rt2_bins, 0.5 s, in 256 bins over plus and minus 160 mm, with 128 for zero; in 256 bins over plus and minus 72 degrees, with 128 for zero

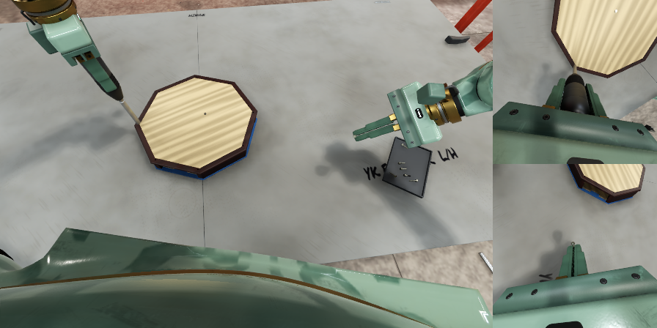R 457 -208 106, -1 64 -77, 84 42 34, 2. L 464 337 190, 0 1 -100, -75 -66 0, 36. Base. Camera 171 8 489, 43 6 -90, 14 -99 0

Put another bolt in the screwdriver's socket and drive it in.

0 126 148 136 132 164 90 255 127 129 127 128 128 128 221 128 128 128
